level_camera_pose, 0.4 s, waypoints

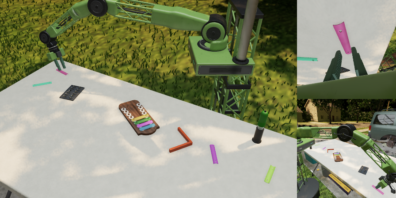R -588 1097 1844, 31 91 -26, 63 1 78, 29. Base. Camera 1123, 1 59 81, 100 -1 0
R353774711531591474563501578029 B500500500

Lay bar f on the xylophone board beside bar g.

R353781711533591473563500578029
